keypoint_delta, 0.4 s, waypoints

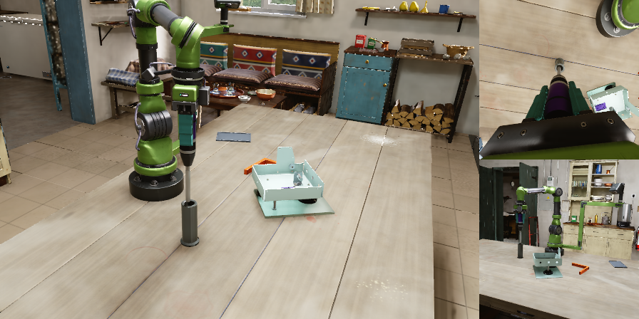R -104 313 816, -1 100 0, 5 0 100, 37. Camera 1361, 2 41 91, 100 -4 0

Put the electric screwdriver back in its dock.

R502568500500500510499500491
